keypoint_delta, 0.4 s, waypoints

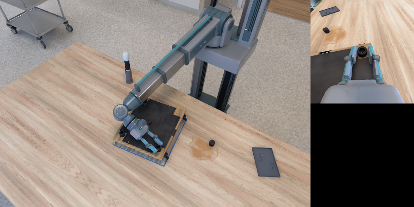R -8 950 559, 74 42 -53, -59 0 -81, 31. Base. Camera 1032, -1 76 65, 100 2 0

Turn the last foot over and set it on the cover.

R500490499507500510494500492 B500500500
